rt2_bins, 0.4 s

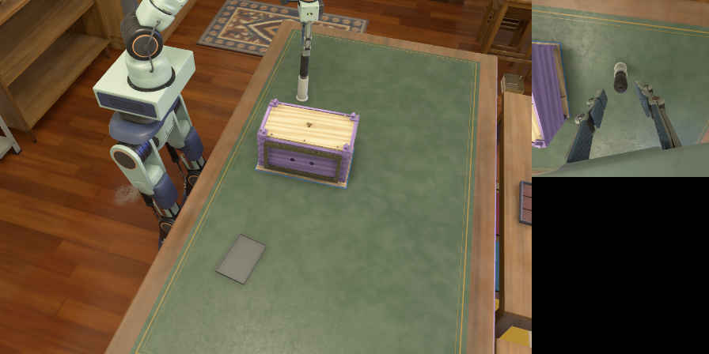R 425 404 1008, 0 0 -100, -37 93 0, 54. Base. Camera 738 -1001 2000, -20 60 -77, 95 31 -1

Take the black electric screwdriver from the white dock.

0 130 129 98 128 128 128 155 128 128 128
